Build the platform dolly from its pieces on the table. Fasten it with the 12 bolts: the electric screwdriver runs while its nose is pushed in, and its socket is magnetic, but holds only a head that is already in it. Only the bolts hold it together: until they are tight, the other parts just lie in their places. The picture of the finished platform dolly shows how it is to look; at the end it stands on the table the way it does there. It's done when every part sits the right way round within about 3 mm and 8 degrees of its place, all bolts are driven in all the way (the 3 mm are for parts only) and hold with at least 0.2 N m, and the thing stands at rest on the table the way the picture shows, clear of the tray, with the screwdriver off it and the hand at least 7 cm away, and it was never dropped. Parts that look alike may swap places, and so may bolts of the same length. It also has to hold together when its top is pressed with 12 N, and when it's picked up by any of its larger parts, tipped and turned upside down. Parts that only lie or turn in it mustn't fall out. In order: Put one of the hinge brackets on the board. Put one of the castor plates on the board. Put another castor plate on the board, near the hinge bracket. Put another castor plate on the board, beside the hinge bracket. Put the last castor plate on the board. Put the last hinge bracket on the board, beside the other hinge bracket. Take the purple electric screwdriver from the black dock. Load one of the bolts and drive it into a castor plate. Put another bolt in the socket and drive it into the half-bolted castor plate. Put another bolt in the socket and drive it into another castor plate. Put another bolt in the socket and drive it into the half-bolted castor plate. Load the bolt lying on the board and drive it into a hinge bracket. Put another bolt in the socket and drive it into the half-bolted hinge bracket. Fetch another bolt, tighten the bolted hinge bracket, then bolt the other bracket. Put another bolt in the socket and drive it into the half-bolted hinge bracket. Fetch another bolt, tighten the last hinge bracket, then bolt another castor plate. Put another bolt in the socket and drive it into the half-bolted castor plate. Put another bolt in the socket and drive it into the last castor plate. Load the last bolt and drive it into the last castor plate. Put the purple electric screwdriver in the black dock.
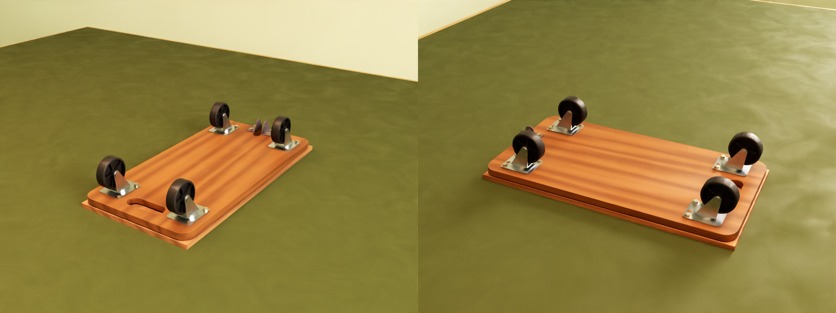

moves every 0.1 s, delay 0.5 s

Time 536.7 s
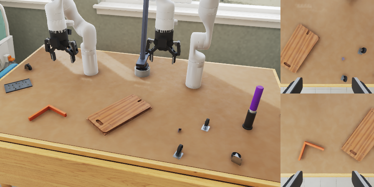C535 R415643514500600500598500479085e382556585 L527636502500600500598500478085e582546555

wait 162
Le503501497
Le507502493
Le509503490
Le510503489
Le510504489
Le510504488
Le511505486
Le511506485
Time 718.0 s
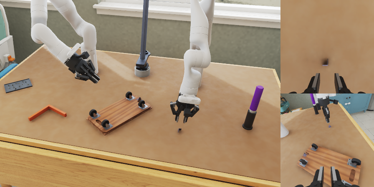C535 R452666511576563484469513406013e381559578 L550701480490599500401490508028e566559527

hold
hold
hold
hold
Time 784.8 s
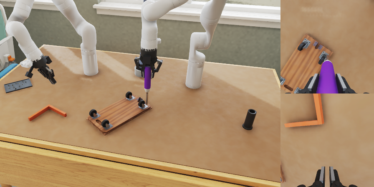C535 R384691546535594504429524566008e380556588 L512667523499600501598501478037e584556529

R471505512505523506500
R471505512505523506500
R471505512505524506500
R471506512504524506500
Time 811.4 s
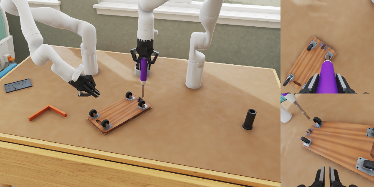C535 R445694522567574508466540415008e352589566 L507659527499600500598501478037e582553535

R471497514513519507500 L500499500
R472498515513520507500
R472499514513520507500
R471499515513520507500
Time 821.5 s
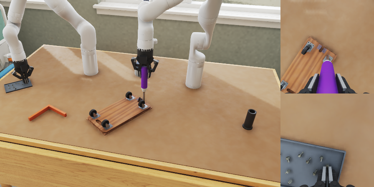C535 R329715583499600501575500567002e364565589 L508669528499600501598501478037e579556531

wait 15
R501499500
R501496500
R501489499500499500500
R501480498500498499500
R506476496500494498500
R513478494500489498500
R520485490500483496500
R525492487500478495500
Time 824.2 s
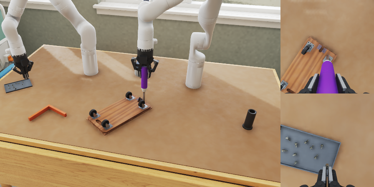C535 R333705581502600500566499575002e372559591 L508669528499600501598501478037e579555531

R530498485497475494500
R529499486497476494500e498500505
R529499486496477494500
R529499486496476494500
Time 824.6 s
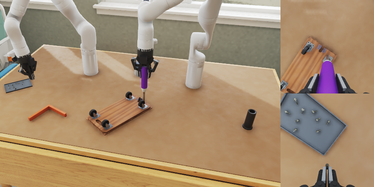C535 R345703575509600502536495593002e375557592 L508669528499600501598501478037e579555531

R530499486495476493500
R530499486495476493500
R529498485494476494500
R530498486494477494500
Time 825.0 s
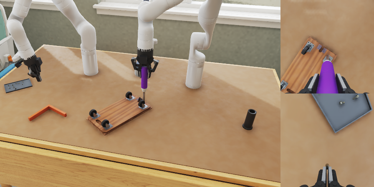C535 R359702568517598502495498600002e376557593 L508669528499600501598501478037e579555531

R530498486494477493500
R529499486493477493500
R529498485492477493500
R530498485492477493500
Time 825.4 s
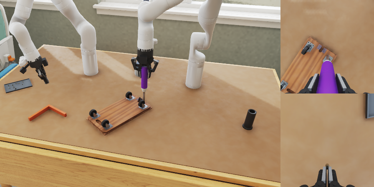C535 R370702562524597503464506593002e375557593 L508669528499600501598501478037e579555531

R530498485492477493500
R529498486491477493500
R529498486490478493500
R529498485490478493500 L500500500
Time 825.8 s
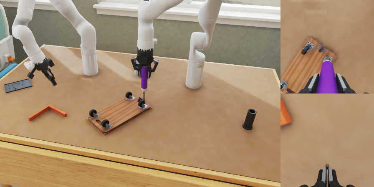C535 R383701556532595504436518574002e373558592 L508669528499600501598501478037e579555531

R529498485490478493500e485512494 L500502500
R529498485490478493500 L499504500
R529499485489479493500 L500505500
R530498485488479493500 L500506500
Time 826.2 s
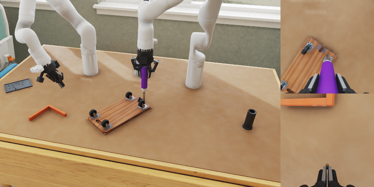C535 R395700550539592505417533545002e369561590 L508669528499600501598501478037e579555531

R530498486488479493500 L500505500
R529498487488479493500
R529498486488479492500 L500504500
R529498485487480492500
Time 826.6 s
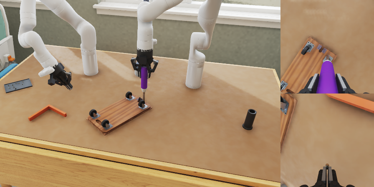C535 R408699544546588506412546511002e364566587 L508670528500600501598500478037e578556530

R529498485487480493500
R529498486486480493500 L501504500
R529498485486481493500
R529498485486481492500
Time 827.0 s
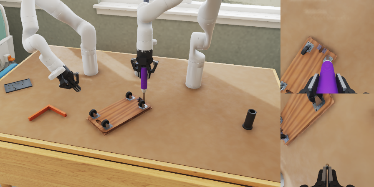C535 R421698538553584506419553475002e359572582 L508670528500600501598500478037e578556530

R530498486485481492500e488529481
R529499486485482492500 L500504500
R529499486484482493500
R529498486484482493500
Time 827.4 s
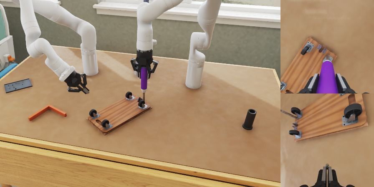C535 R433698531560580507437552442002e354580575 L508670528500600501598500478037e578556530

R529497485484482492500
R529498486484483492500 L500504500
R529499486483483493500
R530499486483484493500
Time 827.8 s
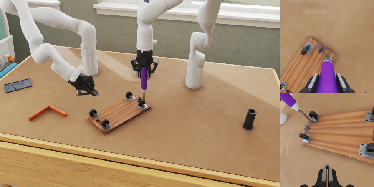C535 R446697525566574508462542418002e349592567 L508671528500600501598500479037e578556530

R528501487485486493500 L500504499
R524506489488489494500
R521513492491492496500
R518519494495496498500 L501504500
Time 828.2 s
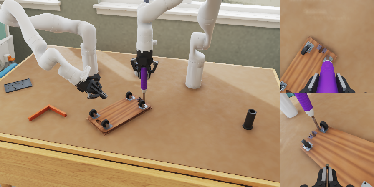C535 R458696519572569509490523403002e348603559 L508671528500600501598500479037e578556530

R514522496498499499500
R510522496
R507519498 L500504500
R504514500
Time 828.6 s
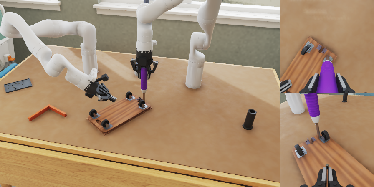C535 R469698514576564510511503401002e349615550 L508671527500600501598500479037e577556529

R501510500
R500508500
R499506500
R500504499
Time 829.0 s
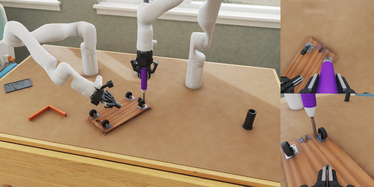C535 R475707512577564510513500401002e353623543 L508671528500600501598500479037e578556529

L500504500
hold
hold
hold
